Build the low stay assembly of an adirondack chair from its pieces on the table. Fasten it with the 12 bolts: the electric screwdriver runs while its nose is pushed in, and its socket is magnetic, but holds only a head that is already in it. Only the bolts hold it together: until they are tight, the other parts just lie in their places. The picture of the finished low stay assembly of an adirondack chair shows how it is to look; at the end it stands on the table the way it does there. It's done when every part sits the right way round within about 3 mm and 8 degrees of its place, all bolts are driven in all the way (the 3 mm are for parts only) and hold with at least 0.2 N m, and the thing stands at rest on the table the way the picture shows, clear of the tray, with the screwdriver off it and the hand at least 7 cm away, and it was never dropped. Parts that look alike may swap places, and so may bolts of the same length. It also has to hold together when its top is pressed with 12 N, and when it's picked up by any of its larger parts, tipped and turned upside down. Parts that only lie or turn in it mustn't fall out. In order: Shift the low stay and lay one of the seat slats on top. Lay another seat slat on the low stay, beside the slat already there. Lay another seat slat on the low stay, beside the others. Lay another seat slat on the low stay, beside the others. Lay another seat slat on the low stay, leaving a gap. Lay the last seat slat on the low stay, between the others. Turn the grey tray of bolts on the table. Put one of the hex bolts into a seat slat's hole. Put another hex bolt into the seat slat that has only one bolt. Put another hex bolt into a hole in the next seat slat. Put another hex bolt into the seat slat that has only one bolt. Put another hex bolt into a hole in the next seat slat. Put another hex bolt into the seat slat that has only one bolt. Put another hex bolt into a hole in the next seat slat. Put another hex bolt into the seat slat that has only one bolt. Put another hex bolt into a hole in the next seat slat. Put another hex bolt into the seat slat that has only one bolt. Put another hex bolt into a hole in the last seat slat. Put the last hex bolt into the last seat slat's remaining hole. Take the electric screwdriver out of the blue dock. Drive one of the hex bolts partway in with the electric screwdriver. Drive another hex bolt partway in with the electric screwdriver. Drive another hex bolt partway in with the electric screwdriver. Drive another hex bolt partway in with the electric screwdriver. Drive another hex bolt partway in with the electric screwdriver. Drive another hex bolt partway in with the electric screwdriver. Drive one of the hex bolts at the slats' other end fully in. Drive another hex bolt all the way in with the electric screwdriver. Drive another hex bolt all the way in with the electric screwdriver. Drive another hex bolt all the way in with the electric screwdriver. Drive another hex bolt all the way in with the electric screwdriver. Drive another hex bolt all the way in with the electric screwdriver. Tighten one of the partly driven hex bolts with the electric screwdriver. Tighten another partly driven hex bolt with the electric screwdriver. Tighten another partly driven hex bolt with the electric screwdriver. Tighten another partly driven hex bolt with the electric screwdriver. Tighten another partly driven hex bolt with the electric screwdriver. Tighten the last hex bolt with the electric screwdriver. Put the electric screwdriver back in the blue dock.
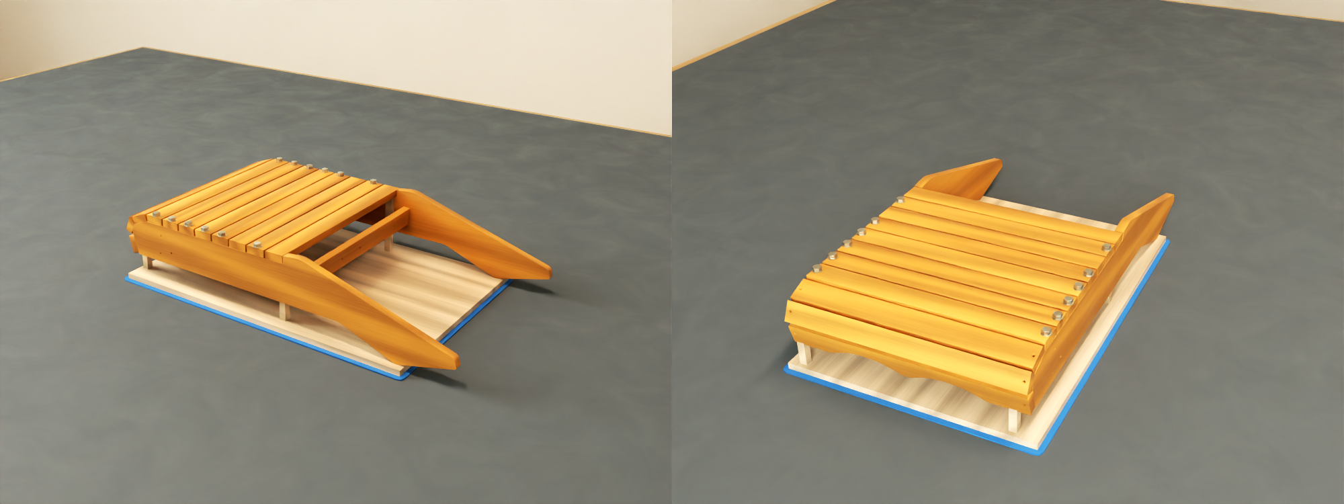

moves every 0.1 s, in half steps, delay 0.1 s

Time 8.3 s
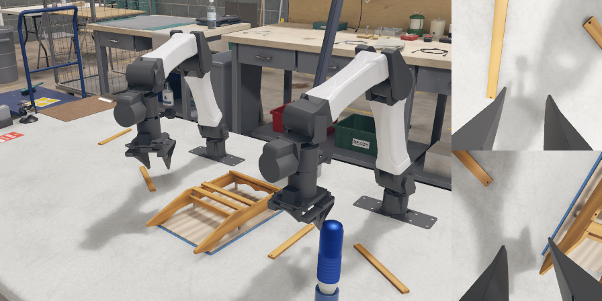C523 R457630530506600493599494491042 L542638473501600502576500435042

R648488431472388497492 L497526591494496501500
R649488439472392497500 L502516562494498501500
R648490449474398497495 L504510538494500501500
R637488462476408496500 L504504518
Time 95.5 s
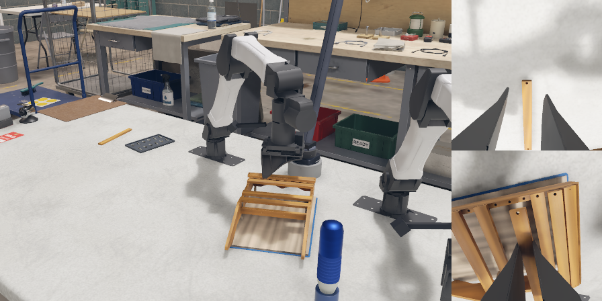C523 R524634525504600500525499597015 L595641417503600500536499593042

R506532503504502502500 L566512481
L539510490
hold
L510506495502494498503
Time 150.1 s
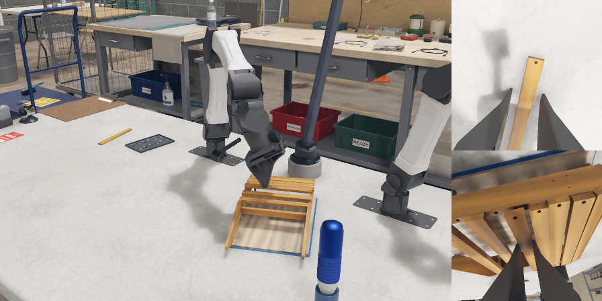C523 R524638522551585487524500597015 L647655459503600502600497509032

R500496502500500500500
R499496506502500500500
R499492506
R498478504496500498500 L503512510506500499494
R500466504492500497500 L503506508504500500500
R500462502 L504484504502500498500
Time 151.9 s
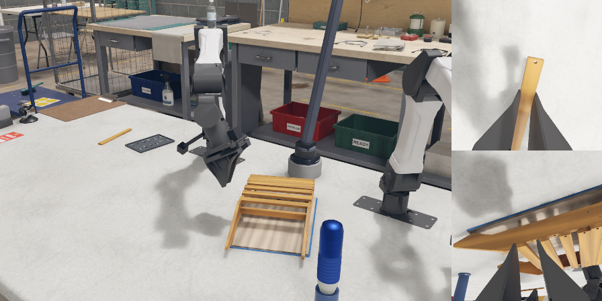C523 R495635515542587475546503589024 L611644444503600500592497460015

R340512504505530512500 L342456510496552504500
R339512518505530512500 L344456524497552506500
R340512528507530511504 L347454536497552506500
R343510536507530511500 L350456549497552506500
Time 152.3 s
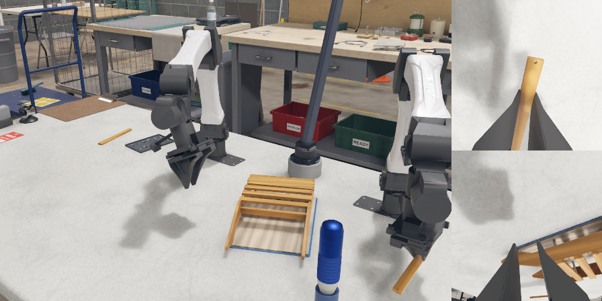C523 R472636516534589469561504579026 L588641446503600500576498435015

R343510542507530509500 L355456561497552506500
R346510550509530509500 L361458575497552506500
R347512560509530509500 L366458586497554506500
R352512569511530507500 L373458597499554508500
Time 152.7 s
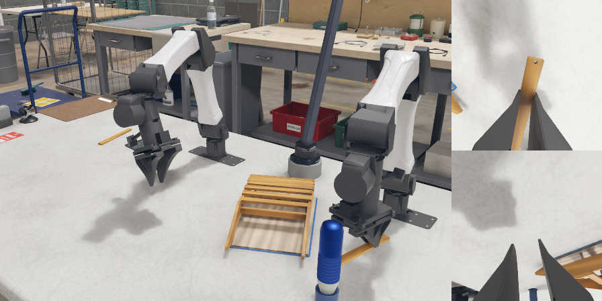C523 R450636522525591466573505568028 L568638454502600499555498416015

R359512579511528507500 L380456607499554508500
R366512588511528507500 L389454616499552508500
R371510596511528505504 L398454623501552508500
R378510603511528505500 L411452632501552508500
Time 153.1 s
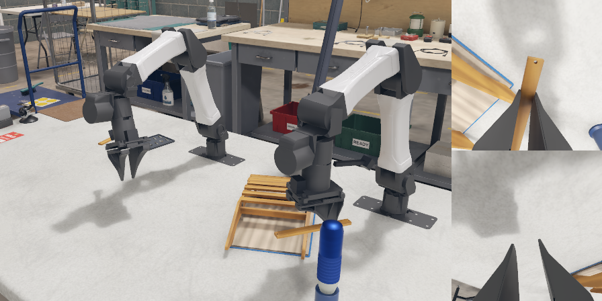C523 R428637534516592465585506553030 L548635472500600499524499403015

R384510606511528505500 L423454636501552508500
R389512614511528505500 L434456641501552508500
R396510619512528503500 L442464643501550510500
R400510625512528503500 L455482629501546510500
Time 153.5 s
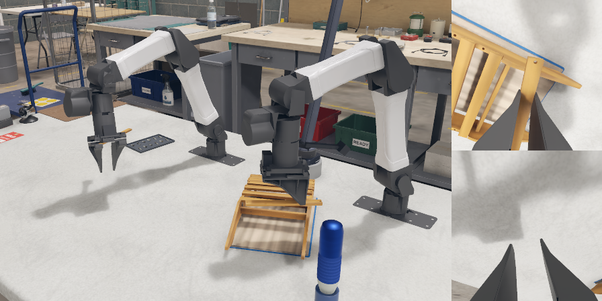C523 R414638547509594466591506541032 L539632488499600499500499400015

R405508630512530503500 L469502612503538508500
R413510635512528501500 L480520578503526506500
R422510643512528501500 L491534551502516502500
R430510646512528499500 L501538528502506498500
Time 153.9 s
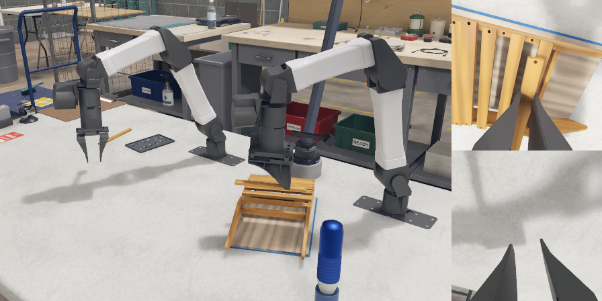C523 R401638566502595468597506525032 L534632504497600500479500402015

R439510649512528499505 L505534514501502494500
R447510652512528497500 L503526506
R456512655512528497497 L503520506
R466512656510526497500
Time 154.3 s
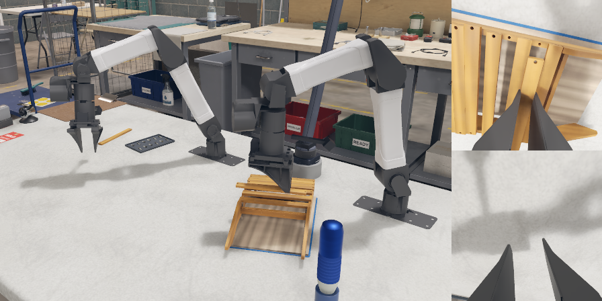C523 R392639586497596472599506509037 L534635506498600501477500403015

R474512659510526495500
R484512660510526495500
R490510660510526495500
R500510657510526495500
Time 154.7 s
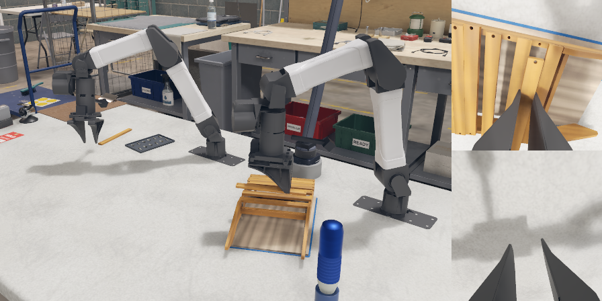C523 R389640609494597475600505493034 L534635506498600501477500403015

R508508656509526493503
R514508657509526493500
R520508659509526493500
R530508660507528493500
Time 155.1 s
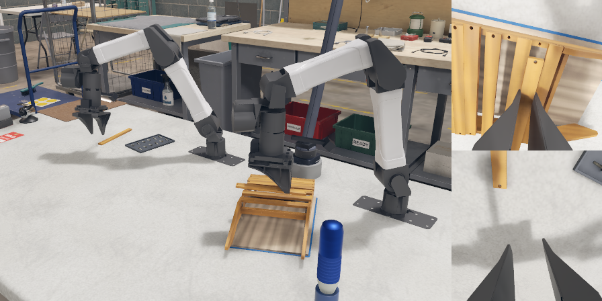C523 R389640631491598480597504478037 L534635506498600501477500403015

R542510657507528491500
R550510652505526491500
R553510643505526491500
R553510627505522491506
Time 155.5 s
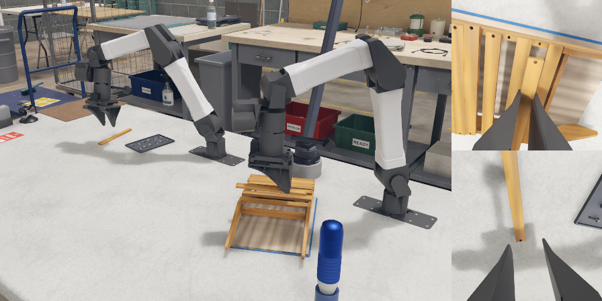C523 R395640653490598484593503462037 L534635506498600501477500403015

R547510606503518492500
R536508573501512494500
R523508546502506496497 L503516506
R513508525500502496500
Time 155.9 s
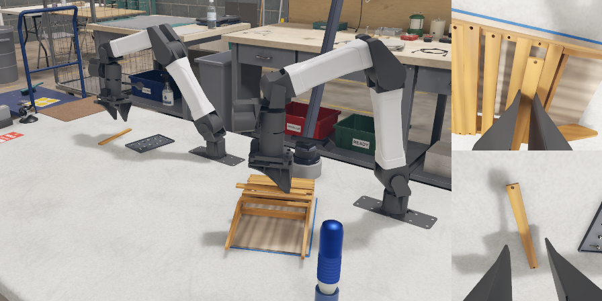C523 R402641668490599486588502452043 L534635506498600501477500403015

hold
hold
hold
hold
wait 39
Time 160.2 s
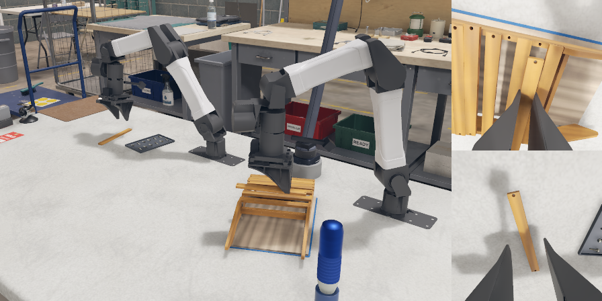C523 R403641669490599486587502451040 L534635506499600501477500403015

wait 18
R498514504502500496503 L502514504
R492530501509504493500 L506508495500500502500
R485548493519506490493 L507506487498500504500
R476566484527508487500 L511508485
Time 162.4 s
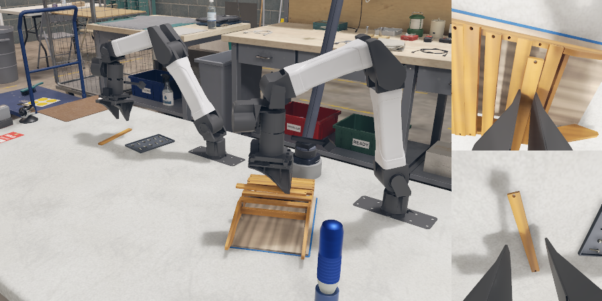C523 R402641669490599489587503451036 L535636506499600501477500403015

R471582469531506485500 L513506487
R470584459527504485500 L511502487
R474576462523504488500 L509500487
R483564472513504491500 L507500489
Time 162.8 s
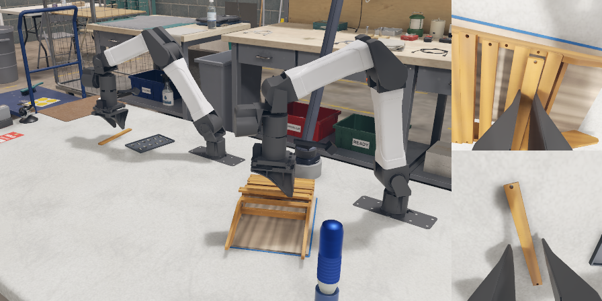C523 R399649664496600498588503452036 L536637505499600500477500403015

R492552483507504493503 L505502491
R499542490 L505500493
R506534495501502494495
hold
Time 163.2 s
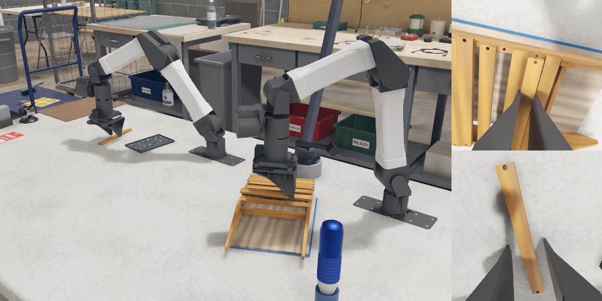C523 R397654661497600501588503452039 L537638504499600500477500403015

hold
L501496494500500504500
L501496494
hold
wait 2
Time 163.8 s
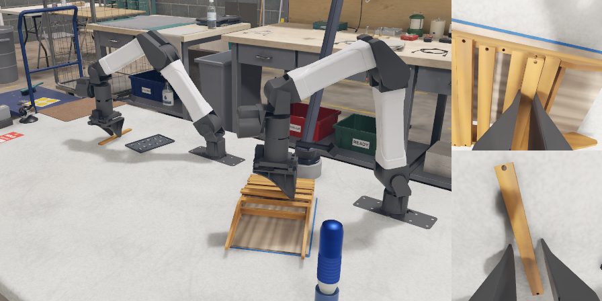C523 R397654661497600501588503452034 L537638504499600500477500403015

hold
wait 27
R506524497501502494476 L502500498500500502500
L500508498500500498500
L500514500501500494500
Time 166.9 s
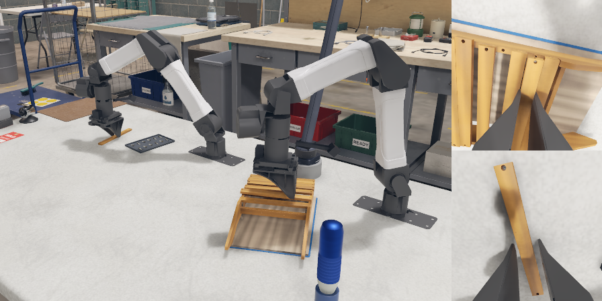C523 R397654661498600501588503452017 L537638504499600500477500403015

L500516500
L500516500501500492500
R506522495501500494494 L500514500
L500510500
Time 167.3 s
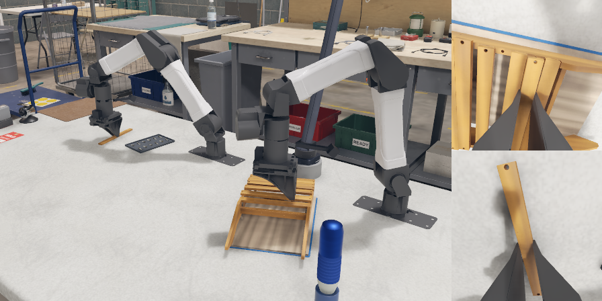C523 R397654661498600501588503452015 L537639504501600501477501403015

hold
hold
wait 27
L500504500500500498515
L500502500500500500504
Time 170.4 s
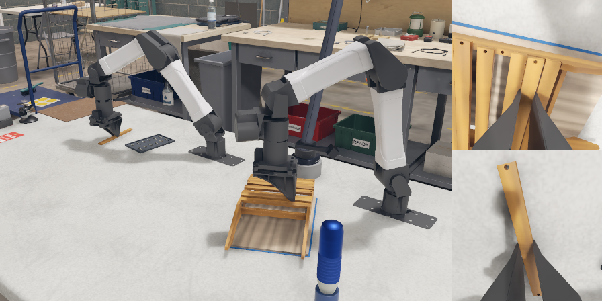C523 R397654661498600502588503452015 L537640505501600501477502403019

L498500496
L500500496
L500498498
L498492498498500504500
L496482496499500510500
L496476496497500512500
L496472496497498514500
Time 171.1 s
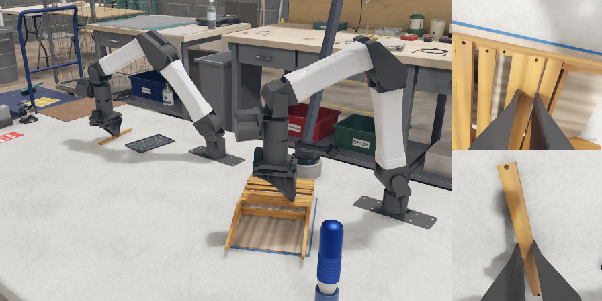C523 R397654661498600502588503452015 L537639505501600501477501403019

L498466498497494512500
L500464498497488508500
L500466502492472505500
L499464506486456503497
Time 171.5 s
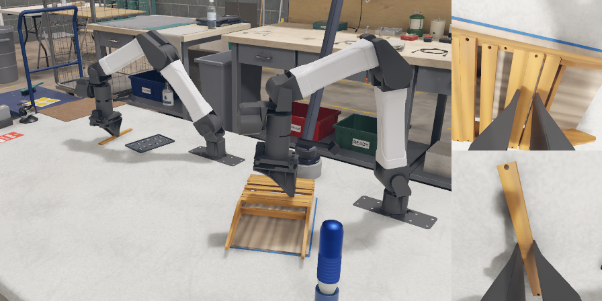C523 R397654661498600502588503452015 L537637505497600501478500402019

L491468511481434506507
L484480516475414507497
L476490525473400511500
L467498528472388517500
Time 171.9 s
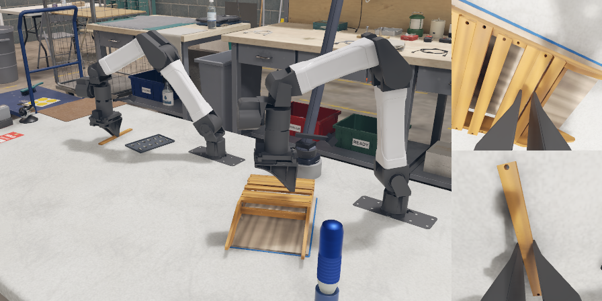C523 R397654661498600502588503452015 L537634506497600494502494400013

L459502528472384521500
L454506527472384525496
L448504523473386531500
L444500520474386537500
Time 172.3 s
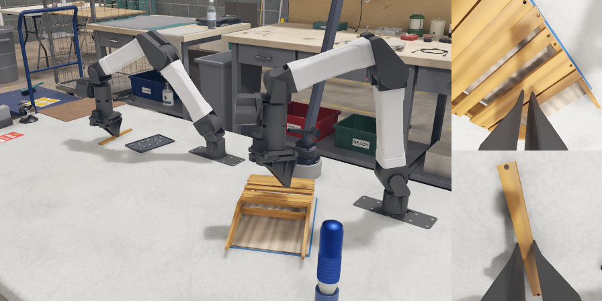C523 R397654661498600502588503452015 L533634511496598480552485416008

L439498516474390541500
L435496513474392545500
L439502508476400545500
L446510505478410542492
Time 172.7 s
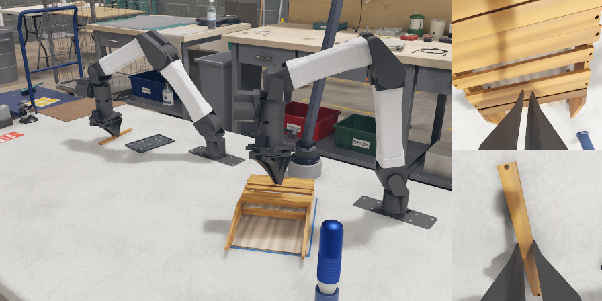C523 R397654661498600502588503452015 L528634515493594467585489449008

L456516504484428536500
L468520503487446527500
L482524502489468515500
L498526500492484503500
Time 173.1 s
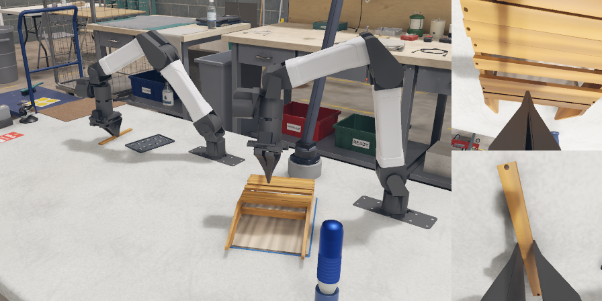C523 R397654661498600502588503452015 L523635516489591460597500474000

L504524498496494496500
L504520498496498496500
hold
hold
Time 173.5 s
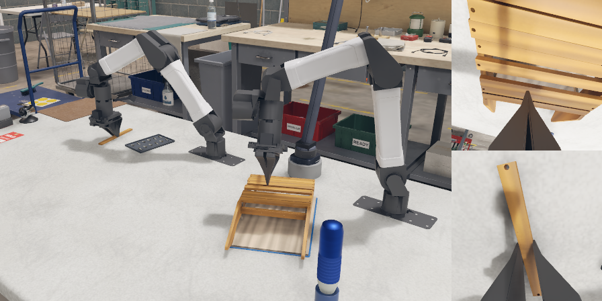C523 R397654661498600502588503452015 L523636516490591460597500477000

R506522495
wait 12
L502516498
L500520496496500498500
L498526496
L500534496494502499500
L500538496
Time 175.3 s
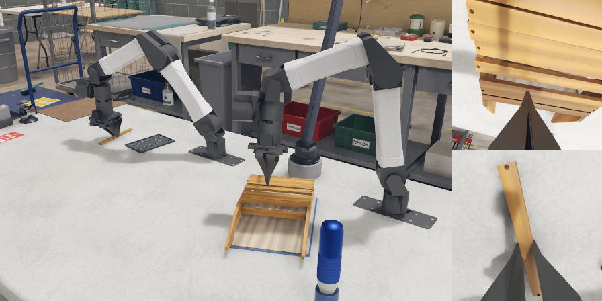C523 R397654661498600502588503452015 L523637516490591460597501477000

L504536496
L506532497494500497500
L508524501493500495500
L512518503
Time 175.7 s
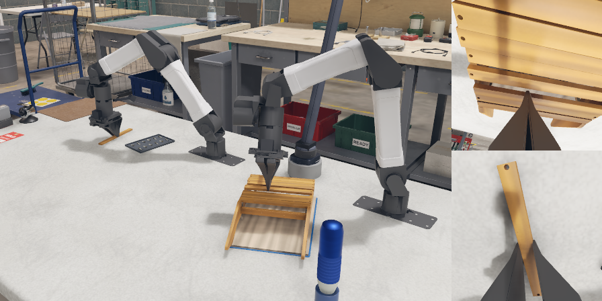C523 R397654661498600502588503452015 L523639516490591459597500476000

hold
L512514503
L510512503
L509512505
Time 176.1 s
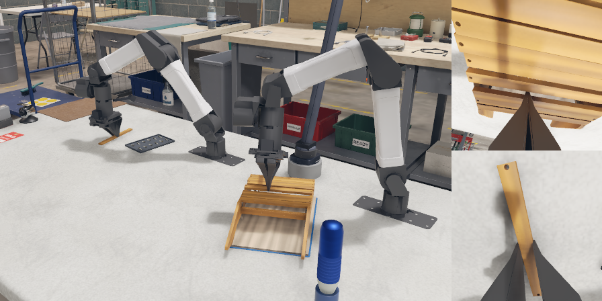C523 R397654661498600502588503452015 L524640516490590458597500476000

L507510505
L505508506498500496500
L502504504
L500500502498500498500
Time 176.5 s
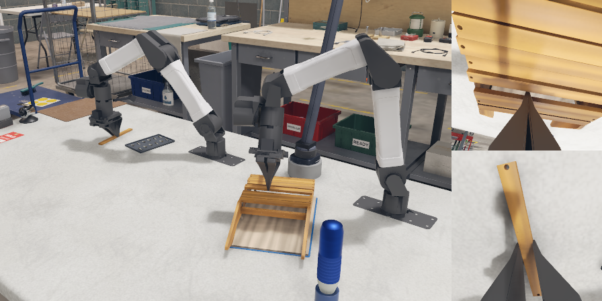C523 R397654661498600502588503452015 L524640517490590458597500476000

L498492496
L493482491498502500500
L493466487500502502500
L492452485501502506500
L491450487
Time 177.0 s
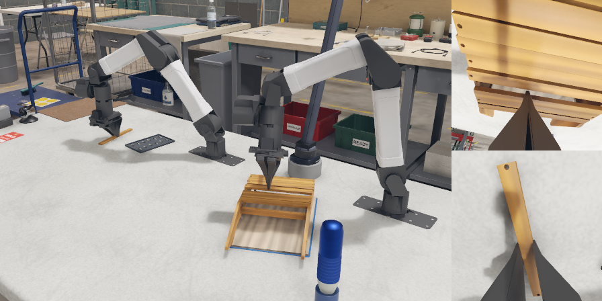C523 R397654661498600502588503452015 L523638516490590458597500476000

L491454489501500508500
hold
hold
hold
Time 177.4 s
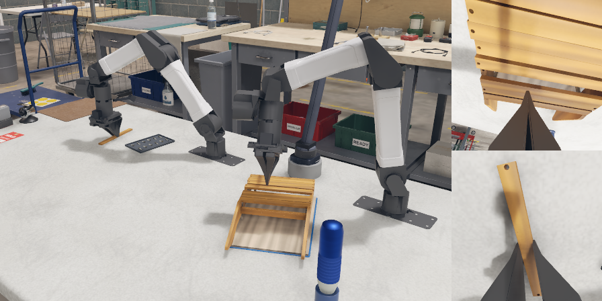C523 R397654661498600502588503452015 L523635515489590458597501476000

hold
hold
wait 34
R506516495 L492476499503500508514
R501488494500502500500 L475472509512496517506
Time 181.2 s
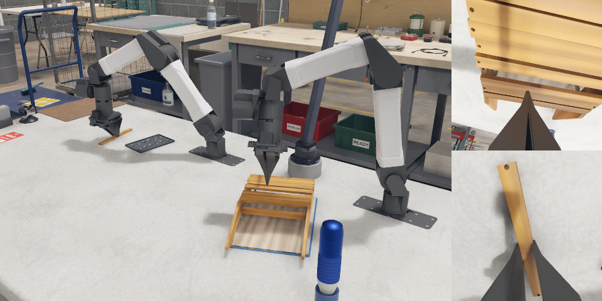C523 R397654661498600502588503452015 L523635515489590458597501476000

R495456490503504506500 L452468521521494528506
R485438473499510512500 L427458532534492541500
R471424453494516521500 L404448540543490552506
R446410425489524533500 L394442541552490557500
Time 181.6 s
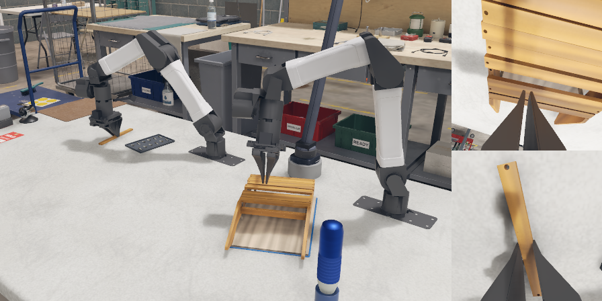C523 R397653660498600502587502451015 L520635517485592463597507478012

R423406397485530546500 L391440537554490561506
R418420370477536549500 L391434535555492563500
R424438347471538547500 L393428531553496565505
R429448334464538544500 L398428528551500565500
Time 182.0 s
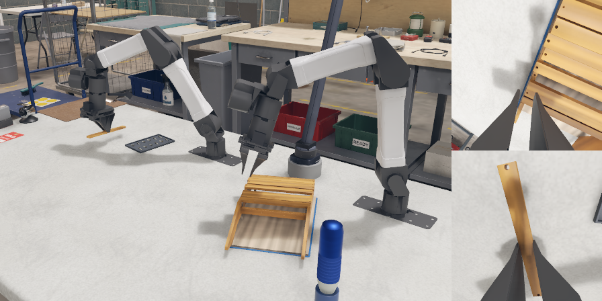C523 R388643645482598497580513441015 L506628521463591484593536488023

R438454325460536538500 L406432524549504565506
R450454322455534533500 L411430517547506566500
R454448324453532531500 L415424513543508566505
R464442327449530529500 L423418510539512568500
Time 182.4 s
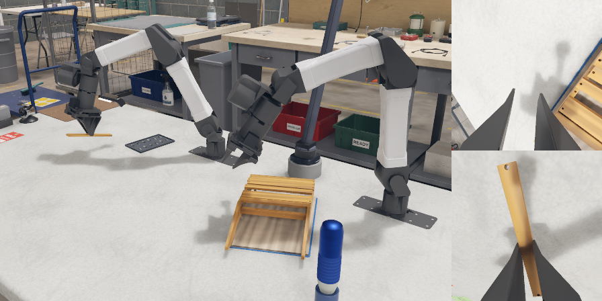C523 R381640622468593485570513430015 L495623522442581501581558497034

R474438326447528528500 L429416509537514571500
R484436325444524524500 L436430506533518571500
R492436324442520520500 L444446506531520567500
R502436323441518514500 L458456504527524568500
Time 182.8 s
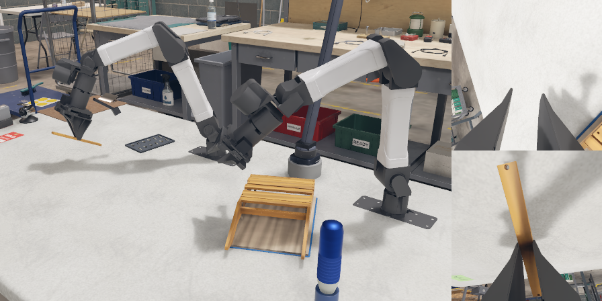C523 R379635603458586472563505423015 L488618522426566513566575503034

R510436324439514510500 L472460503525526570505
R520436323438512506500 L490466503521528570500
R530436322436508505500 L509472505517530569500
R540436323436506501500 L531472507511534569497
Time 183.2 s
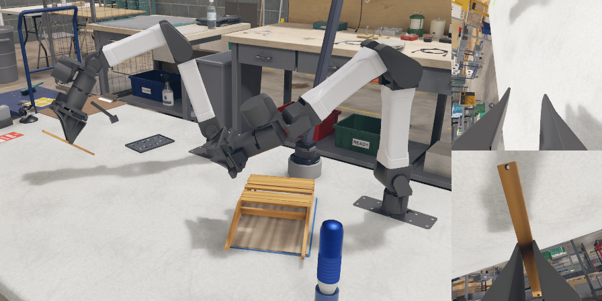C523 R380630580454577455559489420015 L485616521413542525545589507039

R549436326435504497500 L552466513505536572500
R557434331435500493500 L574464515499538572500
R566434338435498491500 L590470519495538569500
R576436341434494487500 L599482520494536559500
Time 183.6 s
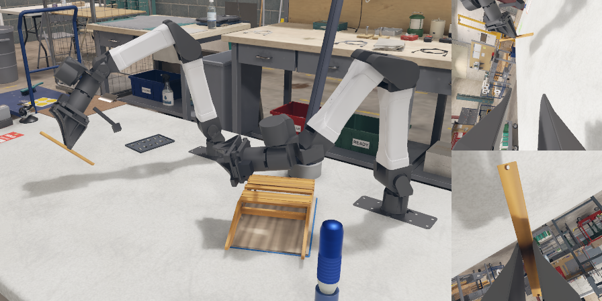C523 R387625557456565438558468425015 L491615521409517537521598506036

R587438344434490485500 L595492521493530547500
R597440347436486480500 L574504513497522528500
R608442354437484476500 L551512507499512514500
R617442367439480474500 L528512501501506506500
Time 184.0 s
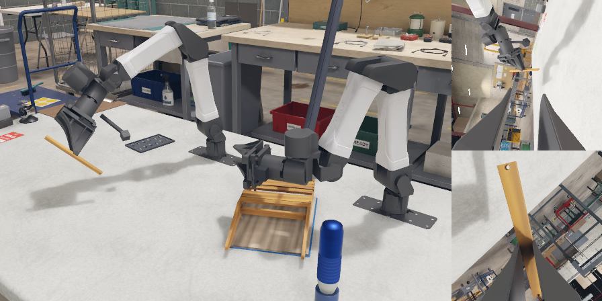C523 R399622537464552422557446438015 L502616522412502547504600503036

R629444380441478470500
R638442395442474468500
R645440407446472465500
R655440424450468463500
